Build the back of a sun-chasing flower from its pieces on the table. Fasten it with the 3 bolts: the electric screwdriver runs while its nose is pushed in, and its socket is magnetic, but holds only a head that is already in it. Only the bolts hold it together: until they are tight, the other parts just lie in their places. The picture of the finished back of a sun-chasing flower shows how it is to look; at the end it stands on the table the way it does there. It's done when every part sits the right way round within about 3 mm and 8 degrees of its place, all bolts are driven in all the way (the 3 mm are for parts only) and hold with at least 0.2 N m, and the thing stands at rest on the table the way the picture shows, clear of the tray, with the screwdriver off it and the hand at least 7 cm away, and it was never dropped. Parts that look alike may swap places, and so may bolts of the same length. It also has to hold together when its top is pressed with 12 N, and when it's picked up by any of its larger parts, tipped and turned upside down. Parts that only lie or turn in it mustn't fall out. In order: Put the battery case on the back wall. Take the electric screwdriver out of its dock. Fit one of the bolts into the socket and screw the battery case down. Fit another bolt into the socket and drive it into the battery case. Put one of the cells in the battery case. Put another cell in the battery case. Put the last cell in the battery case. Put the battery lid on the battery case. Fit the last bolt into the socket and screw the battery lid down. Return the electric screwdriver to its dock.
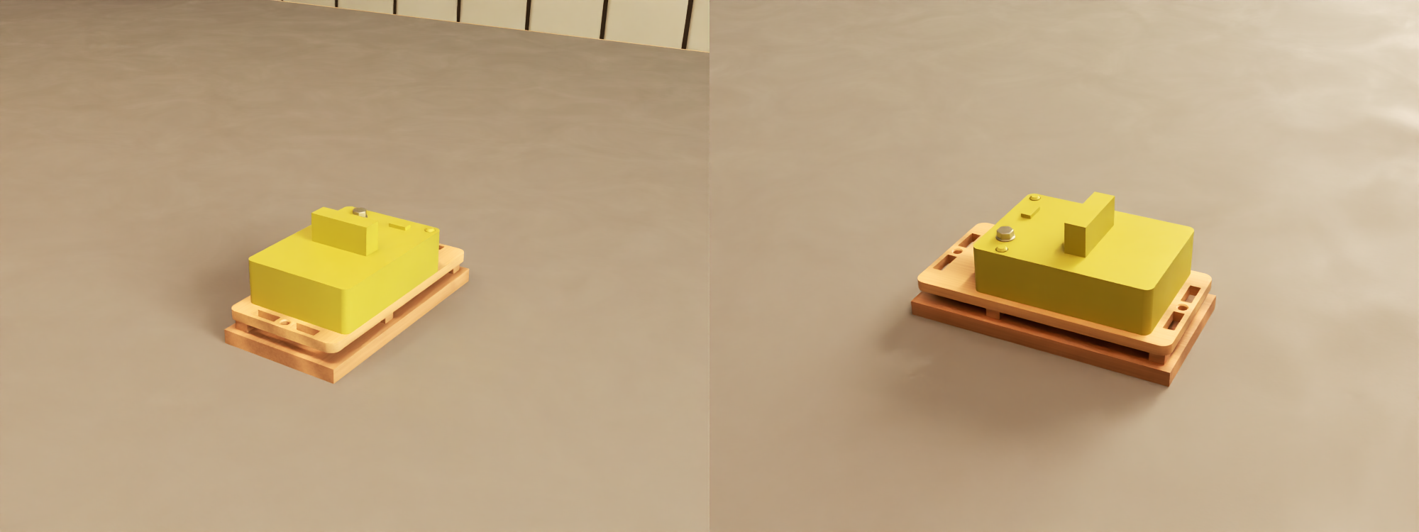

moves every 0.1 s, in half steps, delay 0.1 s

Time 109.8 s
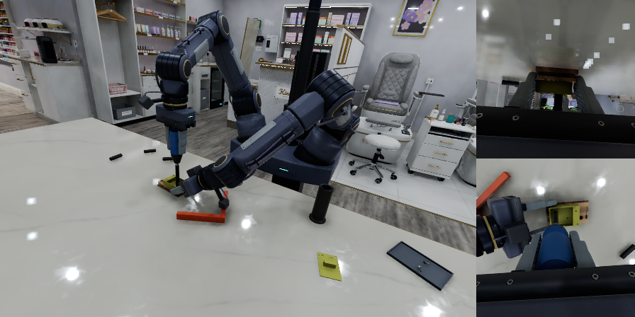C525 R457570406499600500416500554037e474483478 L458604408432558546444500417051e555519395

hold
hold
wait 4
Re509500490
hold
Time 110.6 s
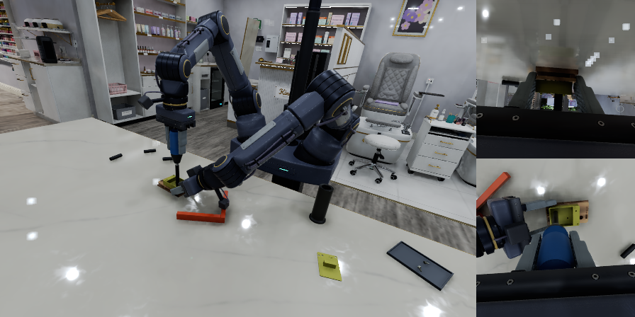C525 R457570406500600500417500555037e474483478 L458604408432558546444500417051e555519395

hold
R503502501 L501502502
R501494504 L503506501
R501486502 L503508501
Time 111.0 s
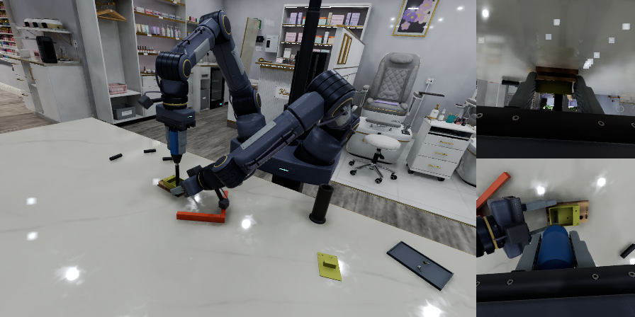C525 R457570406499600500417500555037e476483477 L458604408432557546444500417051e555519395

R501484502
R503476501
R503470501
R503460501 L503504501
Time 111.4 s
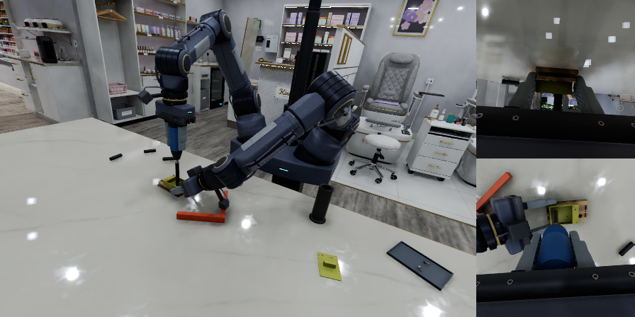C525 R457567407500600500417500555037e476482478 L458604408432557546444500417051e555519395

R500448500 L503500501499500498524
R501444502
R503450501
R503470501
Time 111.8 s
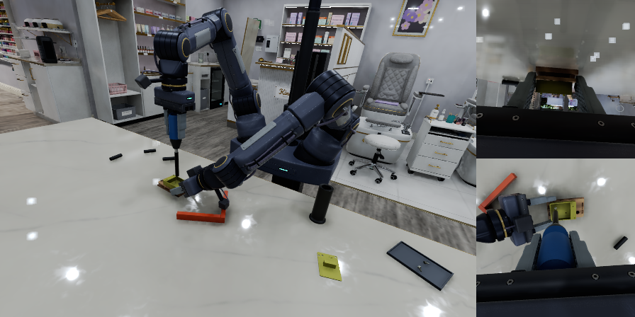C525 R457557407500600500417500555037e477481480 L458604408432557546444500417060e555519395

L500498500
hold
hold
hold
hold
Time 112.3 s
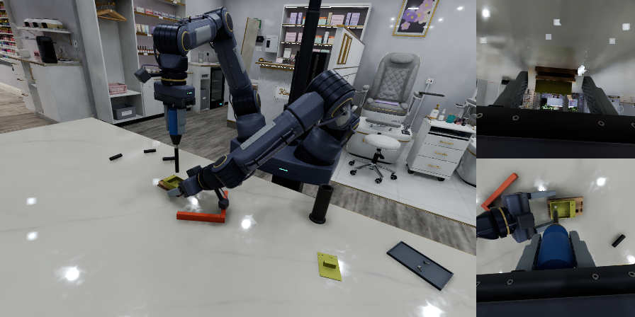C525 R457555407500600500417500555037e478480481 L458604408432558546444500417075e555519395

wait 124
R501494508 L503492501
R494488525 L503474503
R487480547 L510454499498500501460
R480472569 L530436488493502498460
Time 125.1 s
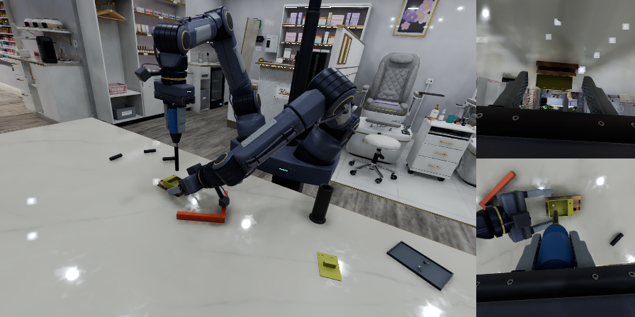C525 R456554409500600500417500555037e478479483 L458601408432557546444500417075e556517396

R475468585 L553436471488506496460
R472466590 L578458458483510493500
R470466591 L597486449480512492463
R471466593 L603500445478512493500
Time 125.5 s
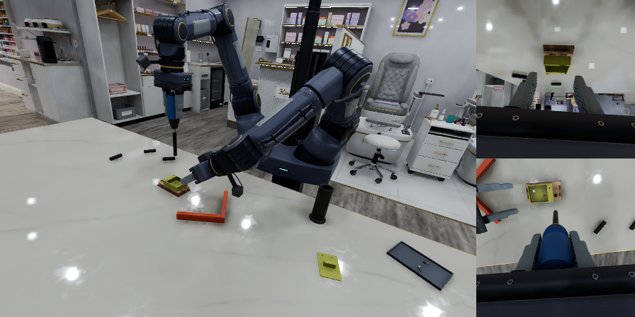C525 R450548426500600499417500555037e478475497 L470591401436564543441494420043e563505399

R472466595 L605502444478512493500
R474466594 L606502446478514491500
R475470585 L604502446480514490500
R478474571 L605504444480514490500
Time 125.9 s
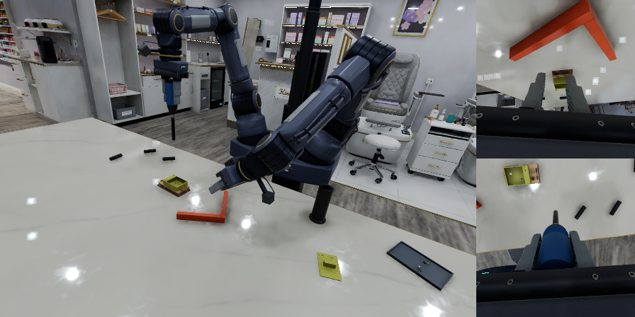C525 R444542445500600499417500555037e480473512 L491591390443574537433486427028e574498399

R486480550 L603504445480514490500
R494488525 L603504445480516490500
R499494509 L604504446481516490500
L605504444481516490500
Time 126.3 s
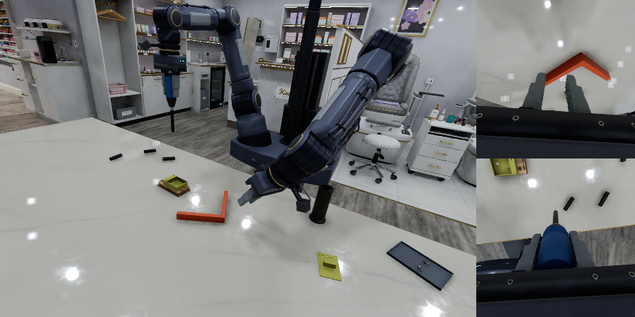C525 R441539454500600500417500555037e483472520 L512592378452582532425480437028e583494400

L606502446481516490500
L604502446481516488500
L606500446483516487500
L605502450483516487500
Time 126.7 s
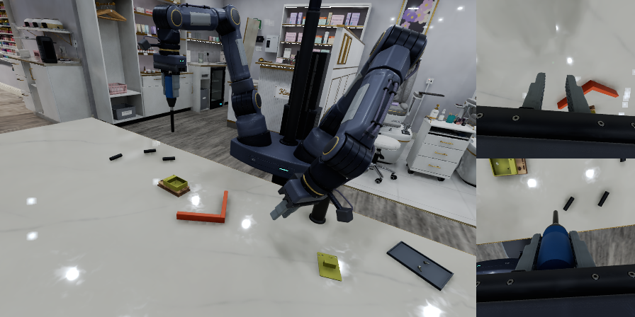C525 R441539454500600500417500555037e483472520 L533593367462589525417479449028e591491402

L609502453483516489500
L609502460483516489500
L611500461485518486500
L613500465485518486500
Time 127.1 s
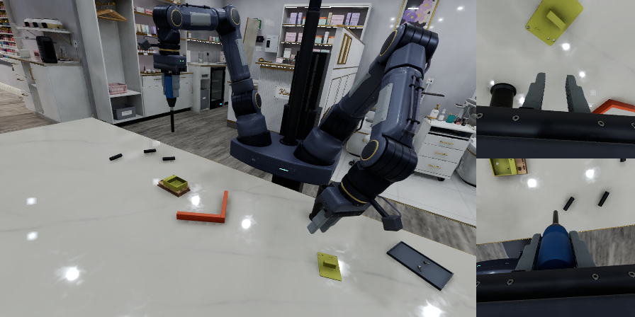C525 R441539454500600500417500555037e483472520 L556594357472594518410481461028e597490403

L613500465485518486500
L615500470485518486500
L613498473486518486500
L615500477486518486500
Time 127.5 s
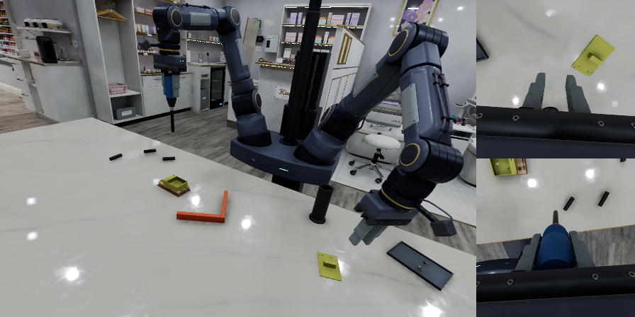C525 R441539454500600500417500555037e483472520 L579594350483598511404486475028e604489404

L617500476486518486500
L617500476488518485500
L608504475488516485500
L590518479491514486500
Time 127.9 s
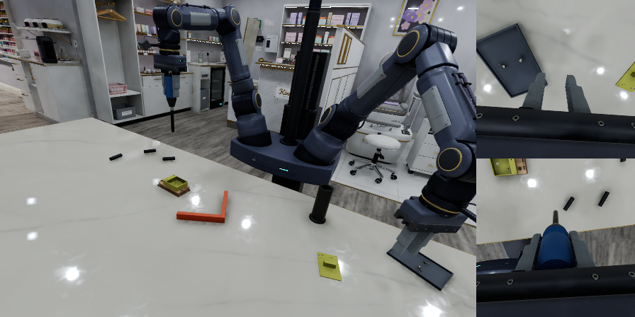C525 R441539454500600500417500555037e483472520 L602594345494600504401494488028e610489406

L567532485492510490500
L536540494
L513536500
L501520502
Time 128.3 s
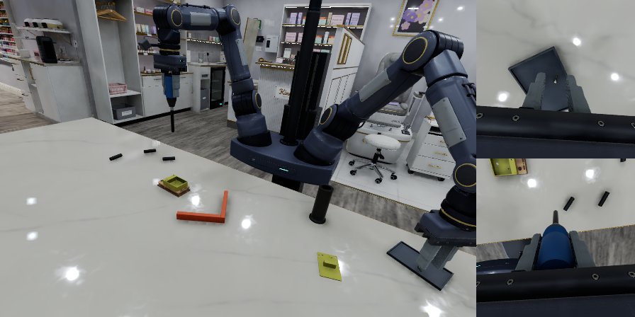C525 R441539454500600500417500555037e483472520 L614601342500600500400500494028e612492403

hold
hold
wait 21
L501500502500502500482
L498500507500508500500
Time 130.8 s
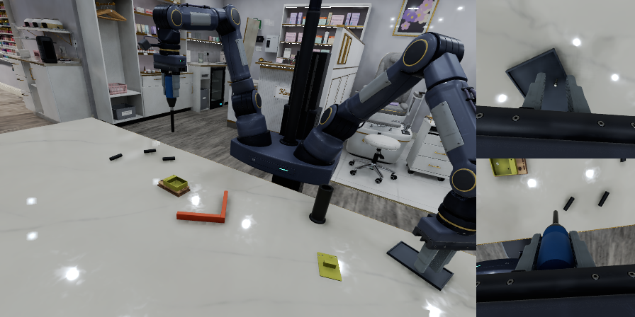C525 R441539454500600500417500555037e483472520 L614603342500600500400500494028e612493402

L498500511500516500500
L499500515500526500500
L502500516500532500500
L501502515500528500500
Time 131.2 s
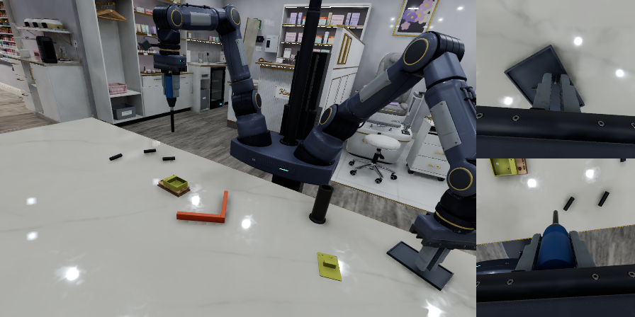C525 R441539454500600500417500555037e483472520 L614603344500600500400500505009e613492403

L501500510500520500500
L500500506500512500500
hold
hold
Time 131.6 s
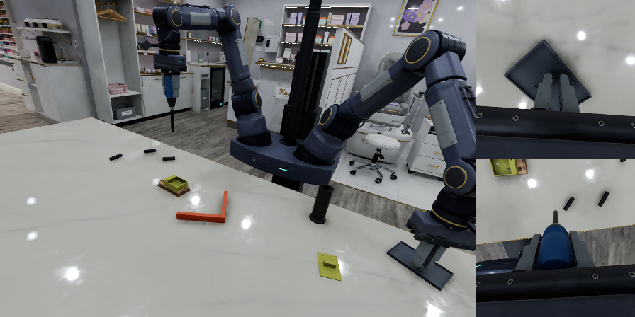C525 R441539454500600500417500555037e483472520 L614603346500600500402500520009e614492404

L501498502
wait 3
L501502502
L501506502
L501508502
L501508502
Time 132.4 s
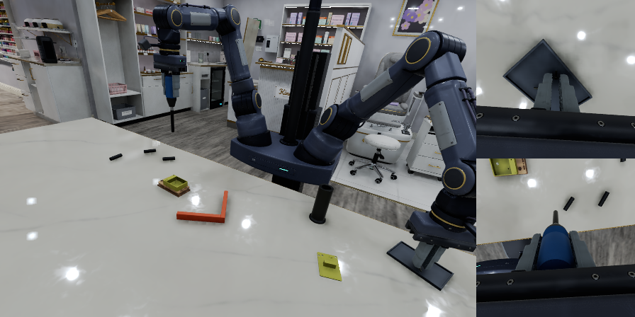C525 R441539454500600500417500555037e483472520 L614604346500600500402500521009e614492403

L501508502
L501508502
L501508502
L501508502
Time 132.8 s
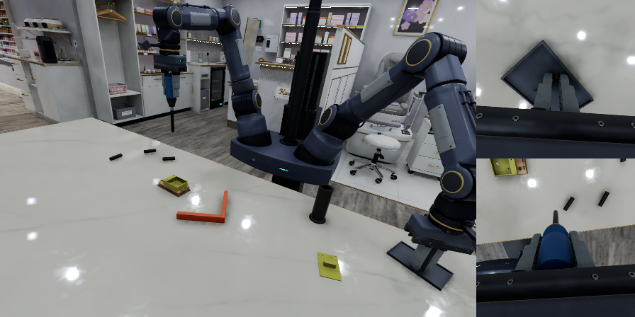C525 R441539454500600500417500555037e483472520 L614606346500600500402500521009e614493402

L501498502
hold
hold
hold
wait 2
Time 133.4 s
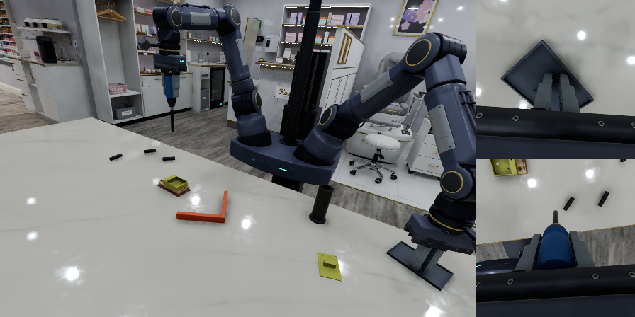C525 R441539454500600500417500555037e483472520 L614606346500600500402500521009e614493402

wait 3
L500498500500500500497
hold
hold
L501498502500500500508
hold
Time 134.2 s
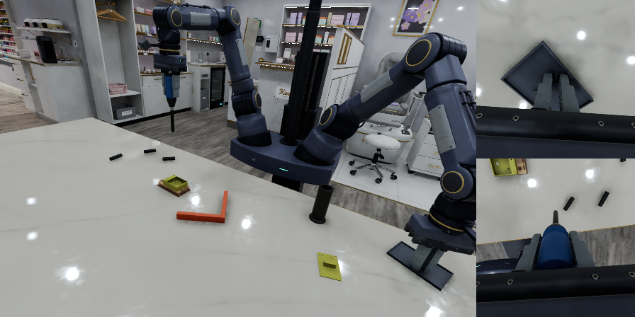C525 R441539454500600500417500555037e483472520 L614606345500600500402500521007e614493402

L501498502498500501497
hold
hold
L501498502500500500508
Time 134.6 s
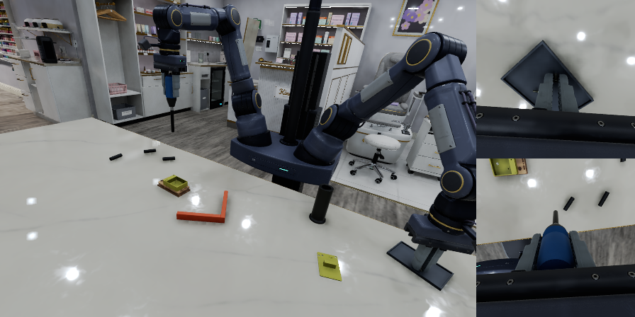C525 R441539454500600500417500555037e483472520 L614606346500600499402500521007e615493403

hold
hold
hold
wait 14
L507498502
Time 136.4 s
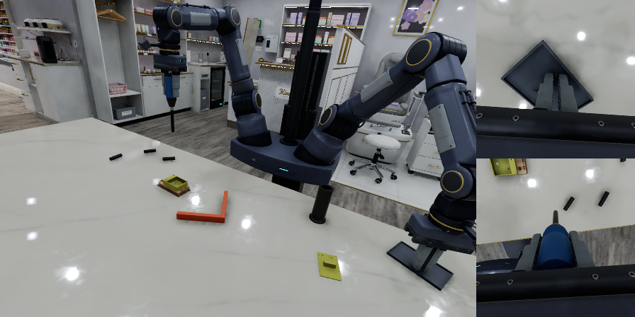C525 R441539454500600500417500555037e483472520 L614606346500600500402500521007e615493403

L515498501
L522498501
L522500501
L513500502
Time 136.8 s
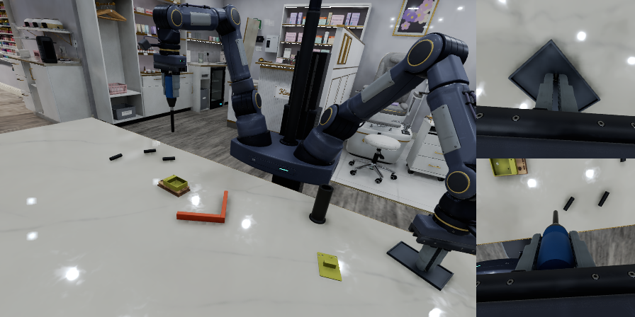C525 R441539454500600500417500555037e483472520 L617606346500600500402500520007e616493403

hold
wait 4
L501498502500500500514
L501498502500500500503
hold
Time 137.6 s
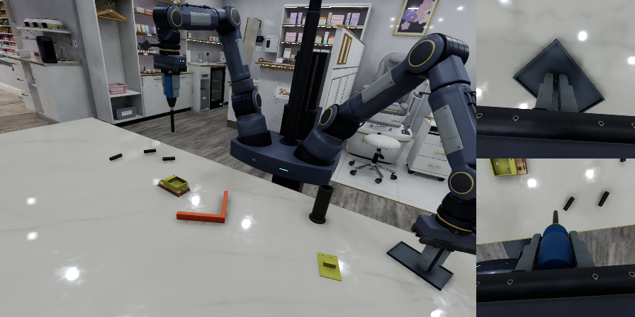C525 R441539454500600500417500555037e483472520 L618606346500600500402500521007e616493403

hold
L501498502
L501490502
L500480500
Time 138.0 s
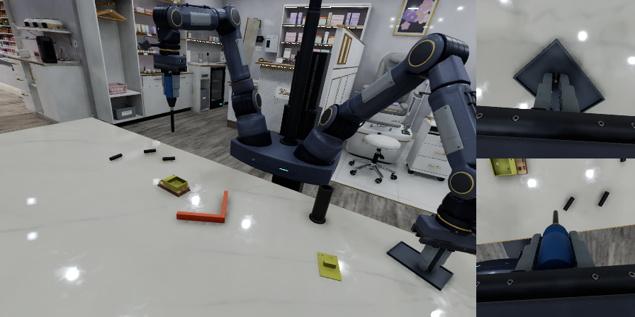C525 R441539454500600500417500555037e483472520 L618606346500600500402500521009e616493403

L499480490
L497486480500500500515
L496494482
hold
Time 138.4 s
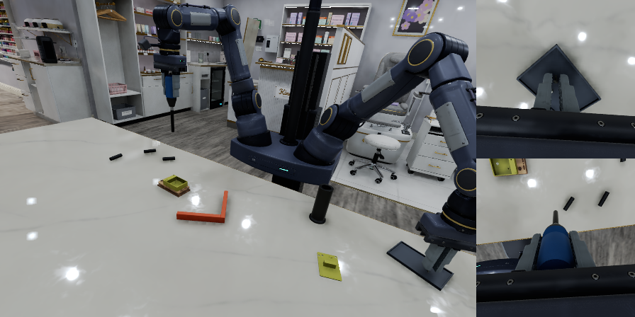C525 R441539454500600500417500555037e483472520 L618603343500600500402500521009e616493403

hold
hold
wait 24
L500500500499498498495
L500502500499492498500
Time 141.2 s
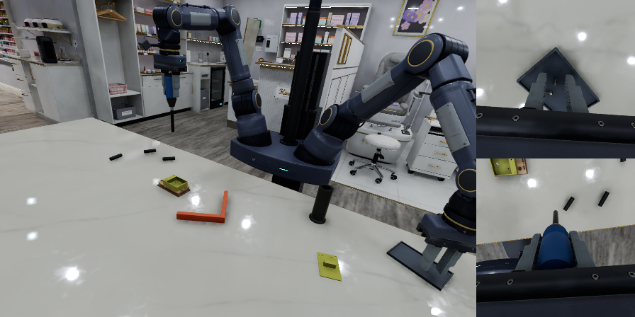C525 R441539454500600500417500555037e483472520 L617603342500600500402500520024e616493403

L499506498500488500495
L502508499500488500500
L503510501500492500500
L501510502498496501495
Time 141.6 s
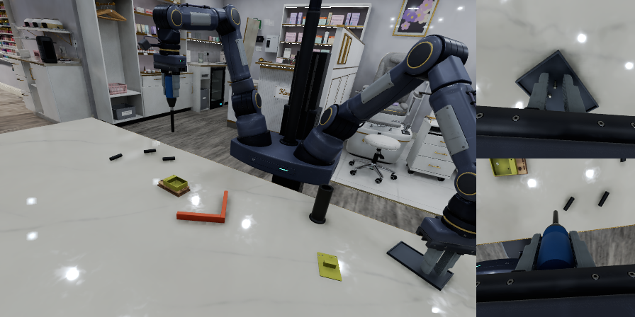C525 R441539454500600500417500555037e483472520 L617604342500600500401500513019e615494401

L499510503
L499510503500500500495
L500508500500500500504
L501498502500500500504
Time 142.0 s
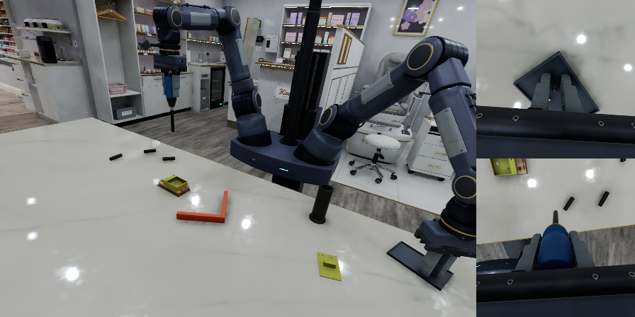C525 R441539454500600500417500555037e483472520 L617606342500600500401500512014e615495401

hold
hold
hold
hold
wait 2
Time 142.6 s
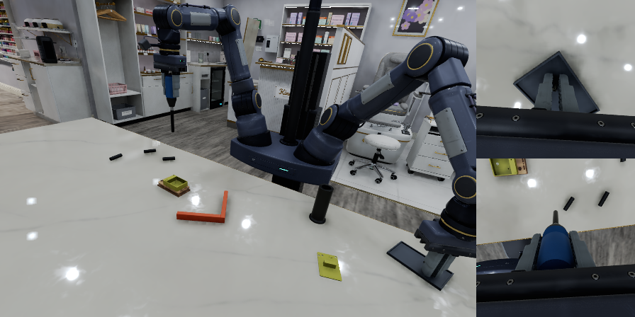C525 R441539454500600500417500555037e483472520 L617606342500600499401500512008e615495401

hold
L500498500500500500497
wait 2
L501498502500500500504
L501498502500500500497
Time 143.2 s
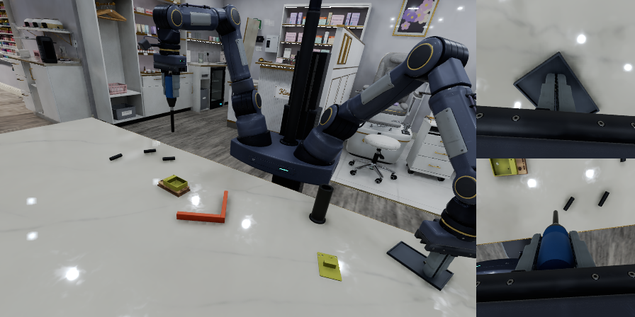C525 R441539454500600500417500555037e483472520 L617606342500600500401500512003e615495401

hold
hold
L499500503500500500504
hold
hold
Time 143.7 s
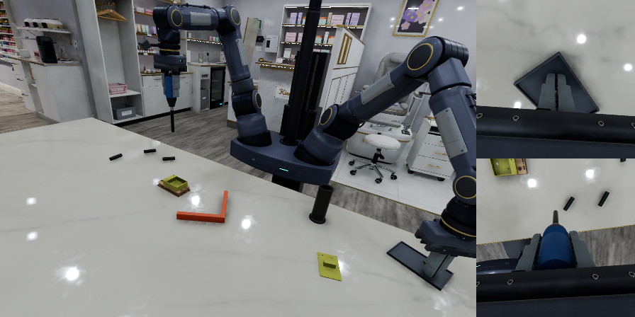C525 R441539454500600500417500555037e483472520 L617606342500600500401500512002e615495401

L501498502
hold
hold
hold
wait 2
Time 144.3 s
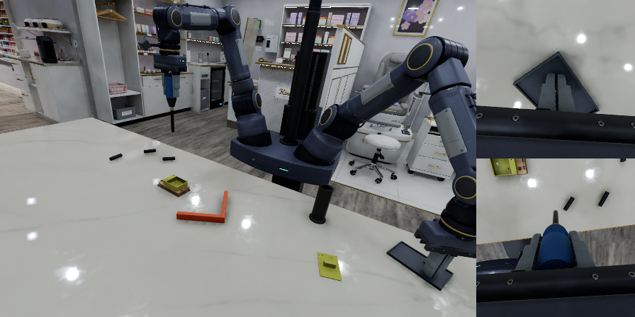C525 R441539454500600500417500555037e483472520 L617606342500600500401500512002e615495401

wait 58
L501492502
L501476502
L492454503501498502500
L475434507501494504500
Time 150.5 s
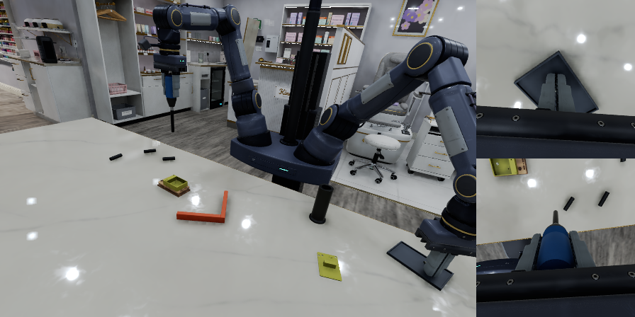C525 R441539454500600500417500555037e483472520 L617604342500600500401500512002e615494401

L450430513505490509500
L421450522508484512500
L400476524514480514500
L391492528514478516500
